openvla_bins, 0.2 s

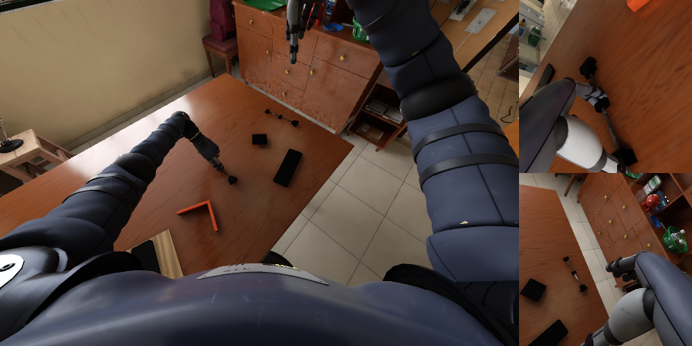R 80 -314 426, 0 51 86, 4 -86 51, 96, tips 15 -12 123, 21 106 124, 4 106 125, -13 107 122, -28 104 102. L -217 -56 812, 14 37 92, -70 -62 35, 96, tips 15 8 124, 24 -103 125, 6 -102 126, -10 -43 56, -22 -42 51. Base. Head 2 59. Camera 684, 0 -51 -86

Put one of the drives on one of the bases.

128 128 128 128 128 128 255 128 128 128 128 128 128 128 128 128 128 128 128 128 128 128 128 126 125 128 128 128 215 128 128 128 127 128 128 128 128 128 128 128 128 128 128 128 128 128 128 128 128
